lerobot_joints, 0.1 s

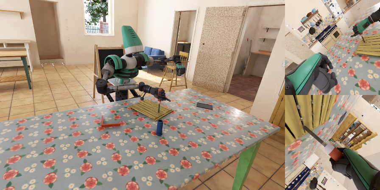R joints 61 53 -58 110 0 -35 -28, 678 -176 928, 94 -34 -7, 32 93 -18, 0, tips 33 78 95, 29 110 121, 5 34 71, -9 30 68, -21 28 66. L joints 82 76 -52 113 91 -56 1, 551 240 1008, 22 -14 -97, -79 55 -26, 3, tips 18 -34 107, 18 -60 108, 6 -43 74, -10 -40 66, -21 -39 59. Torso joints 170. Base. Camera 1310 -1151 1424, -61 69 -38, 73 68 6
{"right_j1.pos": 60.6, "right_j2.pos": 52.6, "right_j3.pos": -58.1, "right_j4.pos": 110.3, "right_j5.pos": -0.2, "right_j6.pos": -35.0, "right_j7.pos": -28.2, "right_grip.pos": 0, "right_thumb_x.pos": 33.1, "right_thumb_y.pos": 77.9, "right_thumb_z.pos": 95.0, "right_index_x.pos": 29.1, "right_index_y.pos": 110.1, "right_index_z.pos": 121.4, "right_middle_x.pos": 5.3, "right_middle_y.pos": 34.1, "right_middle_z.pos": 71.1, "right_ring_x.pos": -8.8, "right_ring_y.pos": 29.7, "right_ring_z.pos": 67.8, "right_little_x.pos": -20.9, "right_little_y.pos": 28.3, "right_little_z.pos": 66.0, "left_j1.pos": 81.9, "left_j2.pos": 75.9, "left_j3.pos": -51.9, "left_j4.pos": 113.5, "left_j5.pos": 91.1, "left_j6.pos": -56.3, "left_j7.pos": 1.4, "left_grip.pos": 3, "left_thumb_x.pos": 17.7, "left_thumb_y.pos": -33.6, "left_thumb_z.pos": 106.7, "left_index_x.pos": 18.4, "left_index_y.pos": -60.3, "left_index_z.pos": 107.6, "left_middle_x.pos": 6.3, "left_middle_y.pos": -43.2, "left_middle_z.pos": 74.0, "left_ring_x.pos": -10.0, "left_ring_y.pos": -40.1, "left_ring_z.pos": 66.2, "left_little_x.pos": -21.2, "left_little_y.pos": -39.1, "left_little_z.pos": 59.3, "t1.pos": 170.4, "forward.pos": 0.0, "left.pos": 0.0, "turn_left.pos": 0.0}

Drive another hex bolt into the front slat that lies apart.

{"right_j1.pos": 60.1, "right_j2.pos": 52.4, "right_j3.pos": -58.0, "right_j4.pos": 109.8, "right_j5.pos": -0.5, "right_j6.pos": -34.6, "right_j7.pos": -28.0, "right_grip.pos": 0, "right_thumb_x.pos": 32.2, "right_thumb_y.pos": 81.1, "right_thumb_z.pos": 91.5, "right_index_x.pos": 28.4, "right_index_y.pos": 109.9, "right_index_z.pos": 121.9, "right_middle_x.pos": 5.5, "right_middle_y.pos": 44.1, "right_middle_z.pos": 55.1, "right_ring_x.pos": -10.0, "right_ring_y.pos": 41.7, "right_ring_z.pos": 48.8, "right_little_x.pos": -22.2, "right_little_y.pos": 41.2, "right_little_z.pos": 46.9, "left_j1.pos": 81.9, "left_j2.pos": 75.9, "left_j3.pos": -51.9, "left_j4.pos": 113.4, "left_j5.pos": 91.0, "left_j6.pos": -56.3, "left_j7.pos": 1.4, "left_grip.pos": 3, "left_thumb_x.pos": 17.8, "left_thumb_y.pos": -33.6, "left_thumb_z.pos": 106.7, "left_index_x.pos": 18.3, "left_index_y.pos": -59.6, "left_index_z.pos": 107.5, "left_middle_x.pos": 6.2, "left_middle_y.pos": -43.6, "left_middle_z.pos": 73.8, "left_ring_x.pos": -10.0, "left_ring_y.pos": -40.1, "left_ring_z.pos": 66.3, "left_little_x.pos": -21.2, "left_little_y.pos": -39.1, "left_little_z.pos": 59.4, "t1.pos": 170.5, "forward.pos": 0.0, "left.pos": -0.2, "turn_left.pos": 0.0}
